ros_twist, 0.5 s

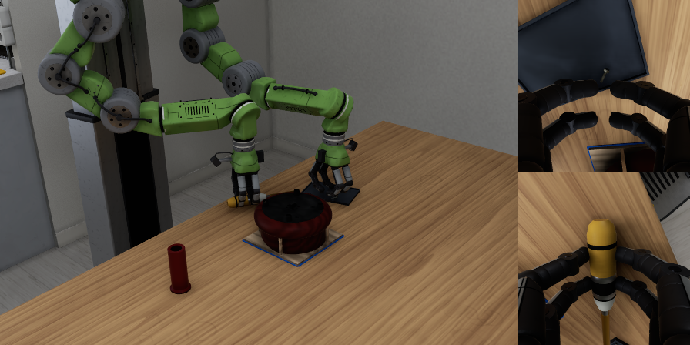R 334 2 31, -1 -1 -100, -74 68 0, 22, tips 19 -20 145, 18 18 145, -18 19 145, -18 -19 145. L 520 141 28, -3 -8 -100, 94 -33 0, 10, tips 18 13 130, 18 -13 130, -18 -14 130, -18 14 130. Base. Camera 1258 -1321 883, -50 75 -43, 84 54 -4

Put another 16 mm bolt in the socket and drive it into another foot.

right_twist: {linear: {x: -0.004, y: -0.001, z: -0.008}, angular: {x: 0.01, y: -0.01, z: 0.02}}
right_gripper: {position: 0.007}
right_thumb: {thumb_x: 0.001, thumb_y: -0.006, thumb_z: 0.003}
right_index: {index_x: 0.002, index_y: 0.006, index_z: 0.004}
right_middle: {middle_x: 0.000, middle_y: 0.006, middle_z: 0.006}
right_ring: {ring_x: 0.002, ring_y: -0.006, ring_z: 0.006}
left_twist: {linear: {x: 0.000, y: 0.000, z: 0.000}, angular: {x: 0.00, y: 0.00, z: 0.00}}
left_gripper: {position: 0.010}
left_thumb: {thumb_x: 0.000, thumb_y: 0.000, thumb_z: 0.000}
left_index: {index_x: 0.000, index_y: 0.000, index_z: 0.000}
left_middle: {middle_x: 0.000, middle_y: 0.000, middle_z: 0.000}
left_ring: {ring_x: 0.000, ring_y: 0.000, ring_z: 0.000}
cmd_vel: {linear: {x: 0.000, y: 0.000}, angular: {z: 0.000}}
